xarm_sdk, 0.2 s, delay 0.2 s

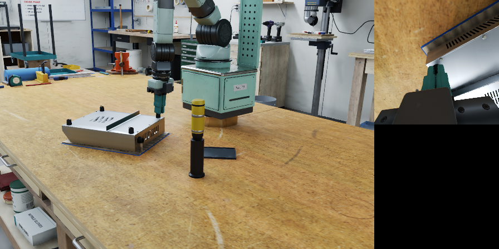R 305 3 860, 1 -9 -100, 98 17 0, 6. Camera 1094 1133 1217, -61 -74 -29, -78 63 1
arm.set_servo_cartesian([305.2, 2.6, 859.9, -180.0, 5.0, 100.0])
arm.set_gripper_position(56)

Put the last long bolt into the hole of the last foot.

arm.set_servo_cartesian([305.0, 2.5, 860.2, -180.0, 5.0, 100.0])
arm.set_gripper_position(192)
